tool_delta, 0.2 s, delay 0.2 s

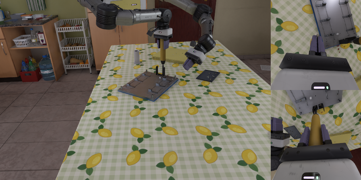R 140 376 1240, 1 100 0, -75 0 66, 31. L 253 462 1117, -68 64 -36, -53 -8 85, 2. Base. Camera 571, -3 47 88, 100 6 0

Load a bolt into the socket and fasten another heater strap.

R500501504500500500469 L504501502500502511499
